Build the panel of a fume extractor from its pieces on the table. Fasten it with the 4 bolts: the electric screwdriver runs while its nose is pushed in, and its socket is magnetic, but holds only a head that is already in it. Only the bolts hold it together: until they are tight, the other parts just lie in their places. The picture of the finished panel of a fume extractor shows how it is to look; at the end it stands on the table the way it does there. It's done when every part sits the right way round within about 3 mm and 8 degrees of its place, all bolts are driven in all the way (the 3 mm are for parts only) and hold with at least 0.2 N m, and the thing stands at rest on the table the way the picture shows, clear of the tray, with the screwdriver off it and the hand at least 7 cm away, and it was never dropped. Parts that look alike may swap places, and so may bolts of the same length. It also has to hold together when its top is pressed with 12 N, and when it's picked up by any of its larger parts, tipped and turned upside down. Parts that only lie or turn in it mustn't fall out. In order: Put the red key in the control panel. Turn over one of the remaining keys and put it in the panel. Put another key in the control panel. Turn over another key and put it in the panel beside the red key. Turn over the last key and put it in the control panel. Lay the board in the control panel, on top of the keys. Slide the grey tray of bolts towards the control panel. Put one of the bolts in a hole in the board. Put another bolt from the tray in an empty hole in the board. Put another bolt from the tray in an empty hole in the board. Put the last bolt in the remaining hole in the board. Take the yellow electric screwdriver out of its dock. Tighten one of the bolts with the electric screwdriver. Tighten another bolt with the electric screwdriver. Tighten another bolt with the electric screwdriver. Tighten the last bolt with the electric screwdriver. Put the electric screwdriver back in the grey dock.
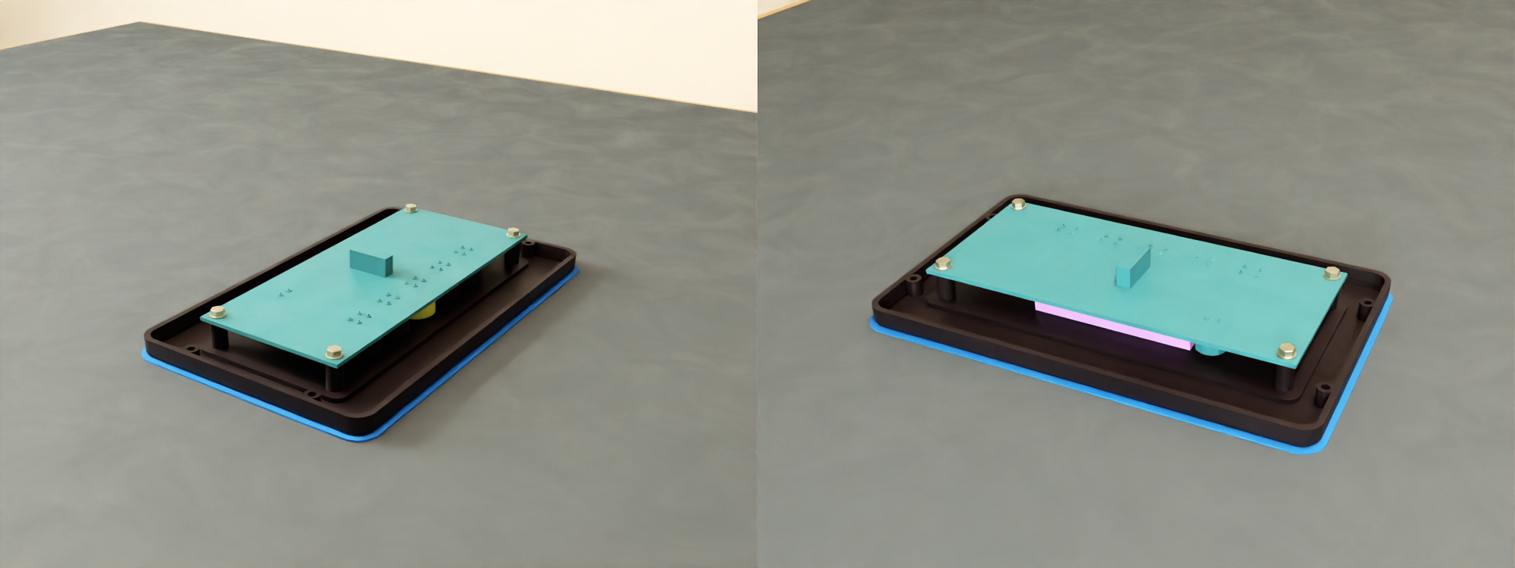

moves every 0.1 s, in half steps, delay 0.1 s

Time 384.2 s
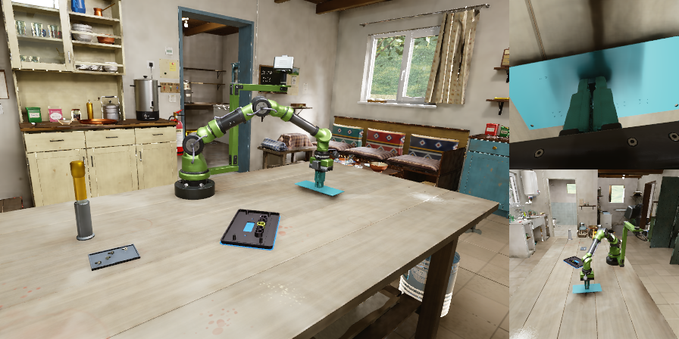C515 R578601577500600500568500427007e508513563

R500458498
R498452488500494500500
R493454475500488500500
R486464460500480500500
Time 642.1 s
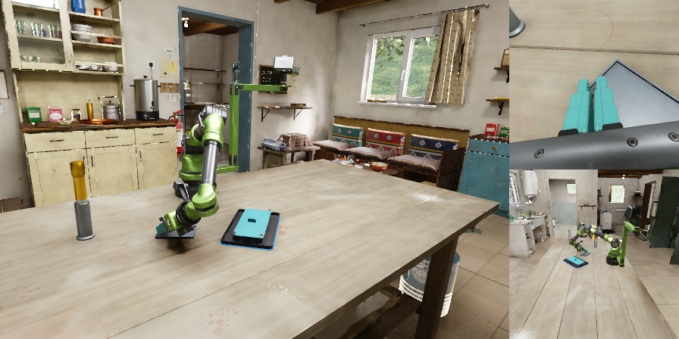C515 R434601461434558547558500581008e469520494

R507454505495504493500
R520456508492510489500
R540464515487518484500
R555476522484524481500
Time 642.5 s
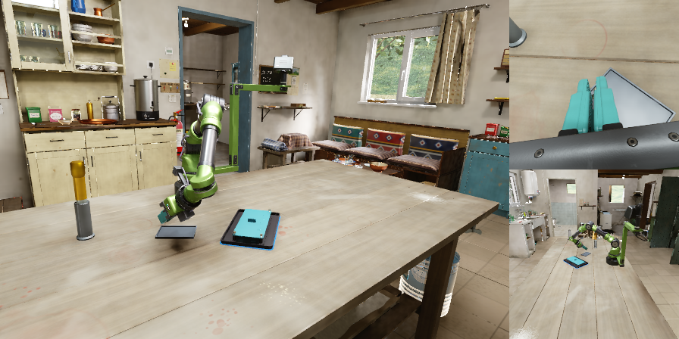C515 R437592462441565547562501578008e468512498

R567488528479530478500
R574496532475536476500
R576500536471538475500
R577502540469538478500
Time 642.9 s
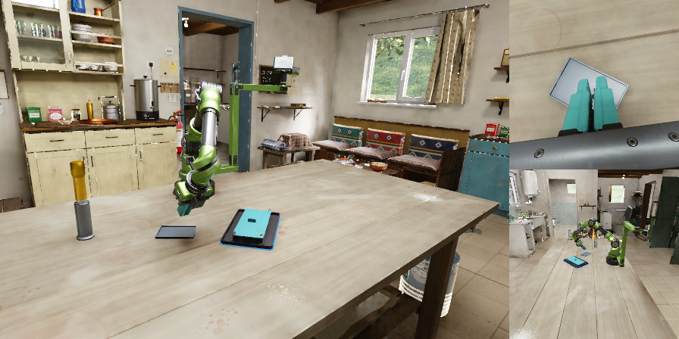C515 R451590468464581545579501561008e465502505

R578502542467538480500
R574500544466540482500
R572500545466540484500
R568500546465538487500
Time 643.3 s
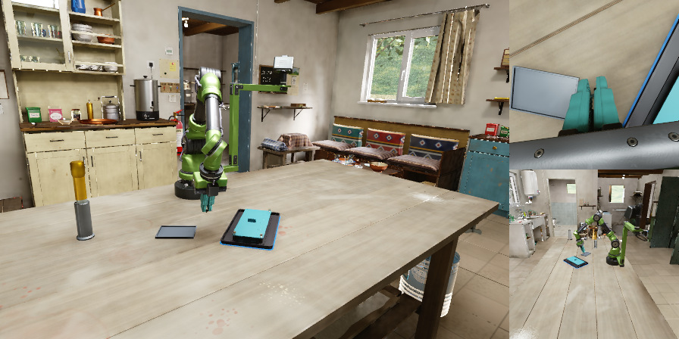C515 R468590478487595530593501536008e462490518

R566498546463538489500
R563496549462538493500
R559498551463540497500
R555500552463538499500
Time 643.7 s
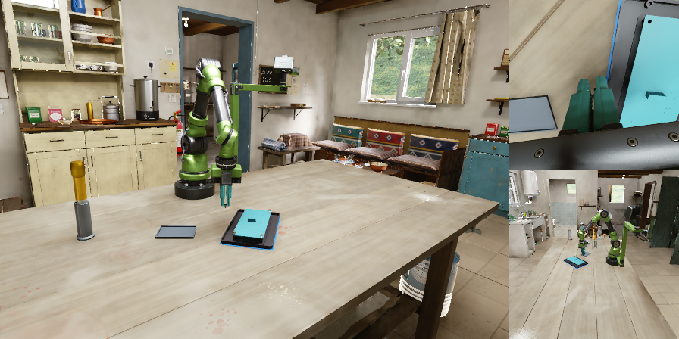C515 R482590488499600505600501509008e460481535

R551500549464536501500
R548500548465534501500e506492552
R544504546470532502500
R540508545474530503500
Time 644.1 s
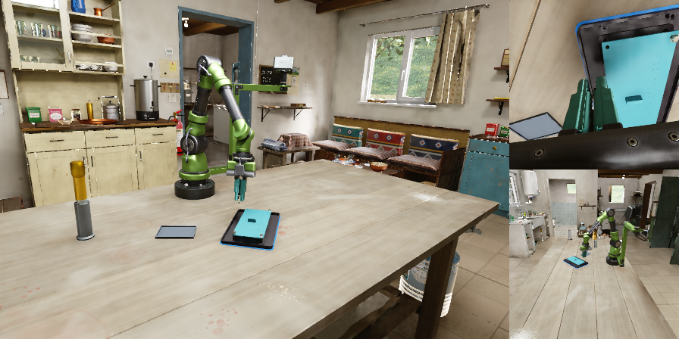C515 R493590499496598479599500483008e459477549

R531516535478524504500
R521522522484516503500
R510524510492510502500
R505524503
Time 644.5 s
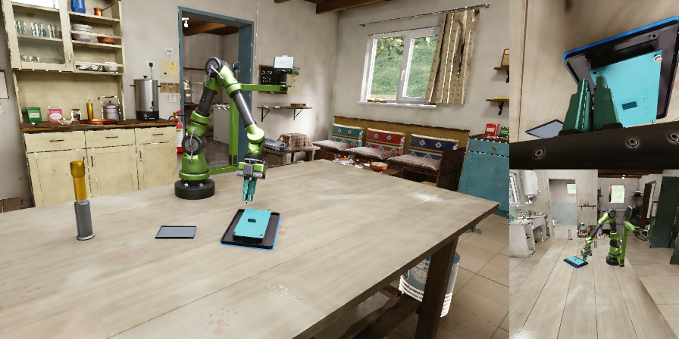C515 R499594505489594466595500468008e466479554

R502518500
R500510500
hold
hold
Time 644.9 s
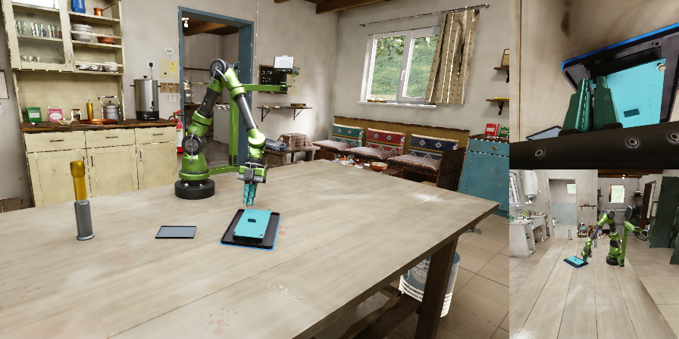C515 R499597505489593466595500467008e470480554

R500500500
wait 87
R500504500
R500506502
R500508502
R500506502
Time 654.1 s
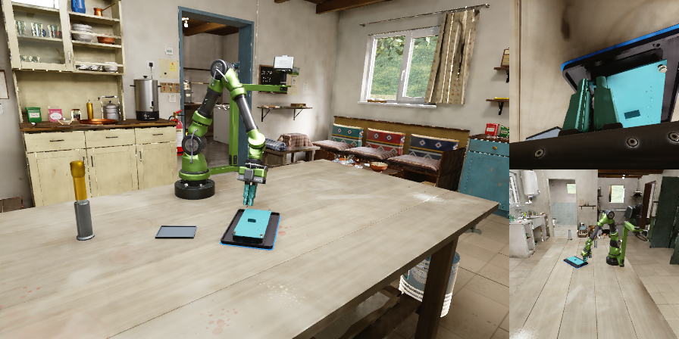C515 R499598505489593466594500467008e471481554

R500504500
R502504500
R500504500
R500504500
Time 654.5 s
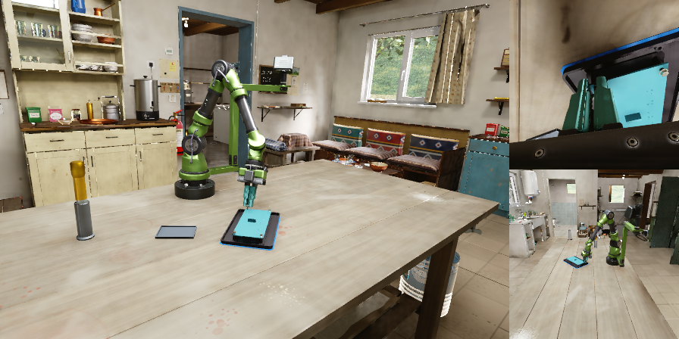C515 R499599505489593466594500467008e472481554

hold
R500502500
R500502498
hold
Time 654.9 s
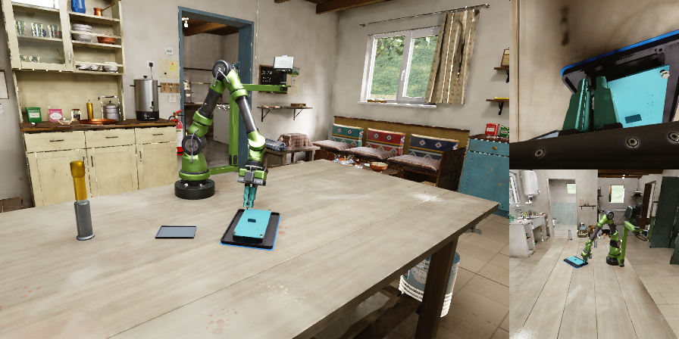C515 R499600505489593466594500467008e473482554

hold
hold
hold
hold
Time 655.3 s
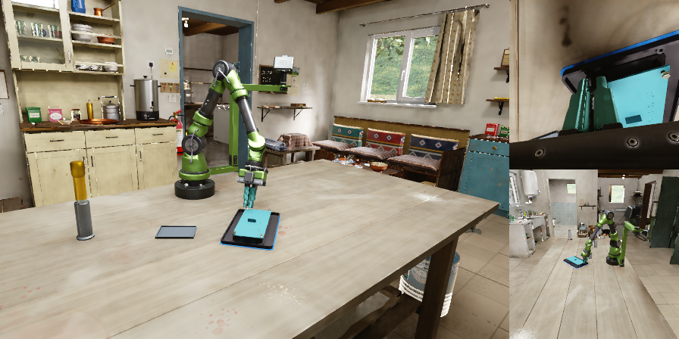C515 R499600505489594467595500467008e473482554

hold
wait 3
R500502500
hold
R500502500
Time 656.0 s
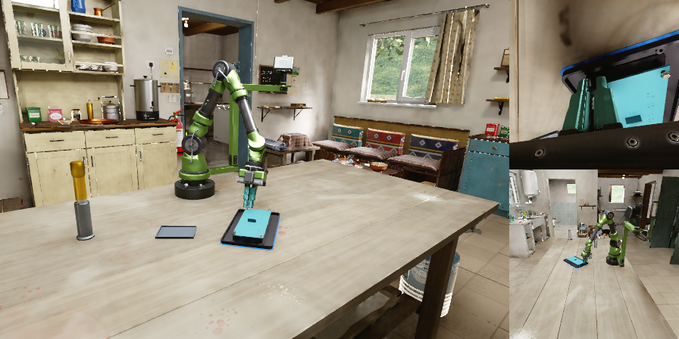C515 R499600505489594466594500467008e473482554

R500502500
hold
R500502500500500500514
R500500500500500500506
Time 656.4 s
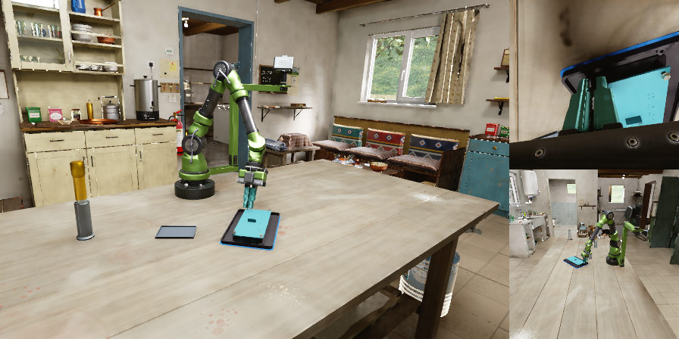C515 R499600505489593466595500467008e473482554

hold
hold
hold
hold
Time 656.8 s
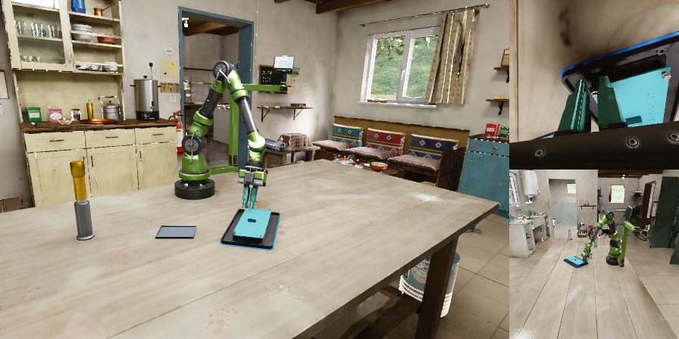C515 R499600505489593466595500467014e473482554

R500500500500500500506
R500496500
R500492500500500500513
R500492500
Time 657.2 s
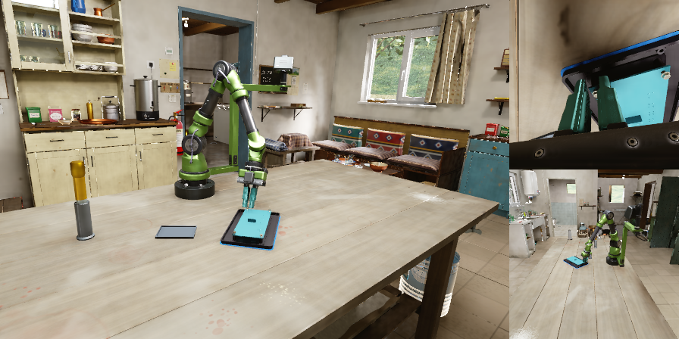C515 R499600505489593466594500467014e473482554

R500494500
hold
hold
hold
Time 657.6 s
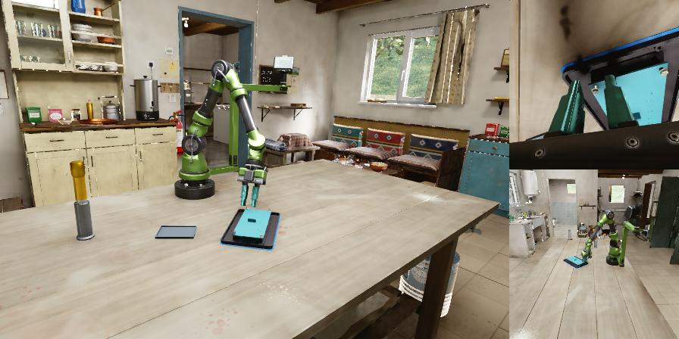C515 R499599505489593466595500467027e472481554

hold
hold
hold
hold
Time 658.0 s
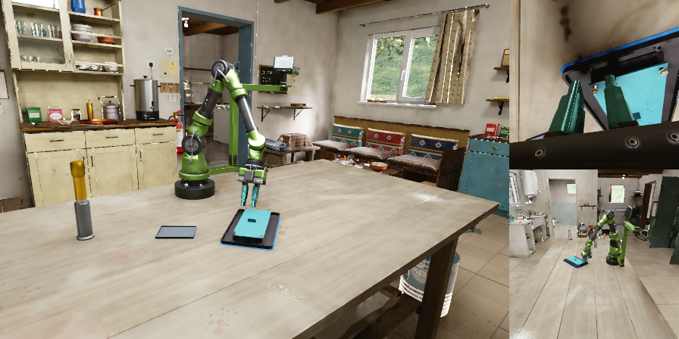C515 R499599505489593466595500467027e472481554

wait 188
R500494500
R500486500
R500474498500502500500
R496466493502504500500
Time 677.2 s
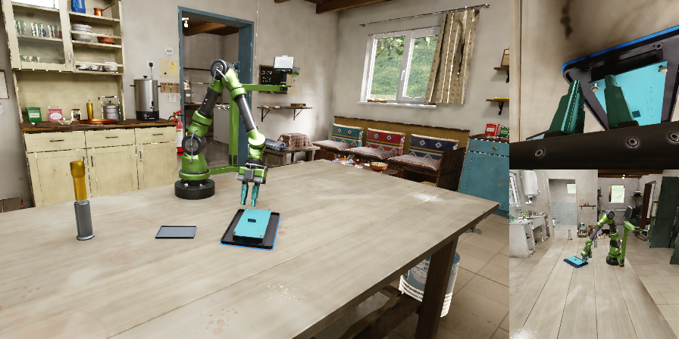C515 R499597505489593466595500467027e470481554

R489462484506510499500
R479460476509520496505
R468462463515530493500
R460466453520536490504
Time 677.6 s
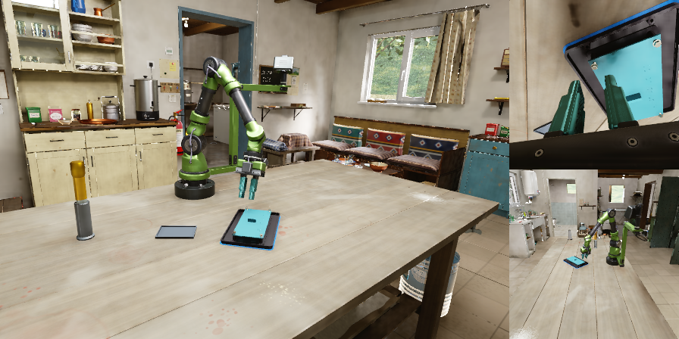C515 R496589502488595471591500460027e463478553

R450474445522542486500
R442478442521546484500
R436480443521548482500
R431480449518548480504
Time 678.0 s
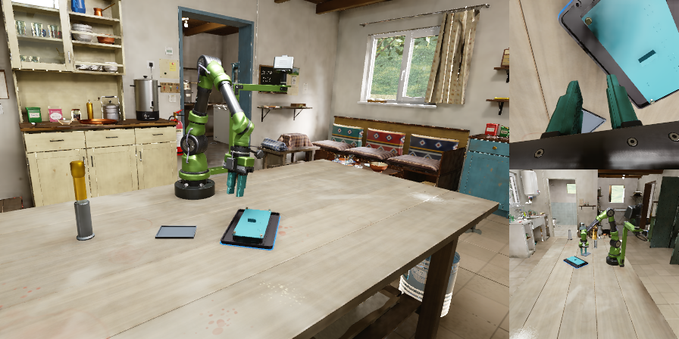C515 R486583491491599490575500434031e458477548

R427478451516548478500
R426478454516548476506
R426480458513548475500
R426482464509548476500
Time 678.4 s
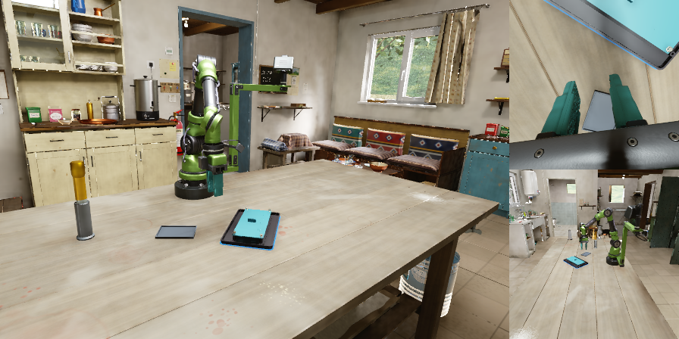C515 R471578481507600504547500412037e455478542

R422484467507548474500
R418484469505548473504
R416480476503548473500
R413478485501548473500
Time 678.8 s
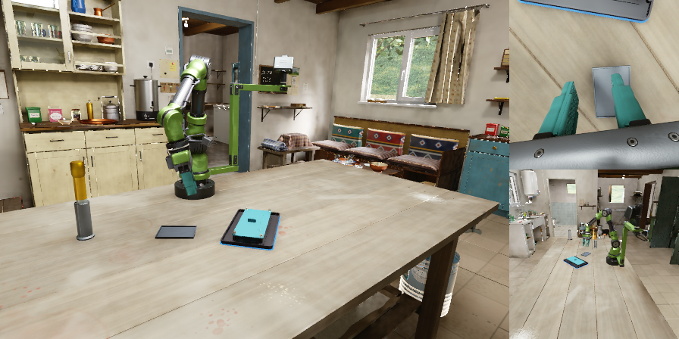C515 R454575473528596503512500401041e451479536

R410480489498548472500
R409482492496548472504
R407482496493546473500
R406482500491548473500
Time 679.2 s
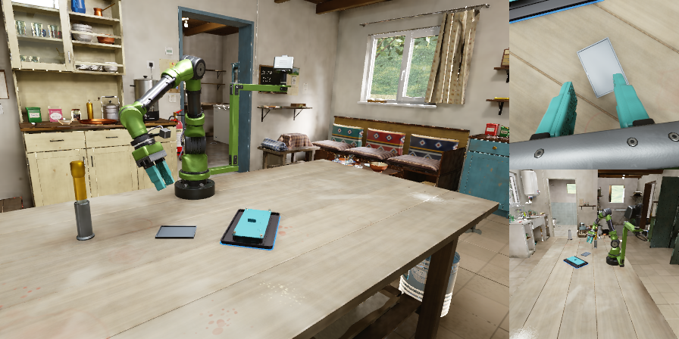C515 R435570470547588489476500403045e445480532

R410482508489548476500
R409482516485548476504
R406484519484546479500
R400488518484546479500
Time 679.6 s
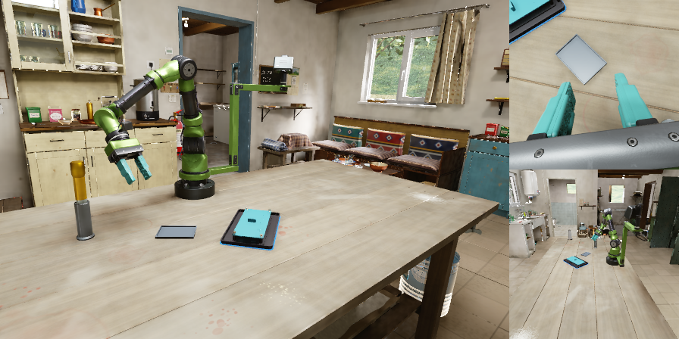C515 R415566472554576463444500417049e437480531

R402492518482546481500
R405496515480544484500
R406500510481542485500e458526463
R409504504481538487500e463538446
